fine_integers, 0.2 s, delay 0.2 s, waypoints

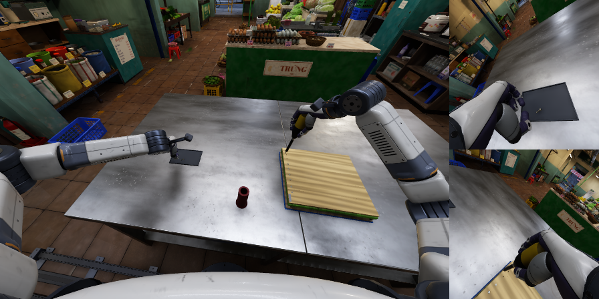R 575 -282 215, 0 11 -99, 97 24 3, 27, tips 17 24 124, 24 65 125, 6 67 125, -10 43 56, -22 42 51. L 584 226 59, 4 -5 -100, -96 -27 -2, 3, tips 17 -34 107, 18 -60 108, 7 -43 74, -10 -41 66, -22 -39 59. Base. Head 0 48. Camera 129 -1 598, 67 0 -74, 0 -100 0
57513,-28240,21546,-18967,-24174,-1351,2698,1650,2373,12425,2414,6474,12544,643,6667,12535,-1013,4347,5582,-2166,4163,5100,58444,22560,5882,24891,-18883,894,290,1731,-3385,10660,1832,-6035,10769,654,-4316,7388,-1033,-4059,6589,-2160,-3879,5948,0,0,0,5,8367

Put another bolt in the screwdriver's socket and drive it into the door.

57592,-29849,19238,-18833,-24613,-828,1171,1909,5283,11417,2184,5187,12134,595,5483,12129,-1024,4356,5558,-2090,4079,5185,58411,22754,2510,25584,-18695,362,272,1740,-3426,10578,1799,-5958,10769,574,-4333,7320,-1034,-4063,6553,-2144,-3930,5891,10,-37,9,-87,8428
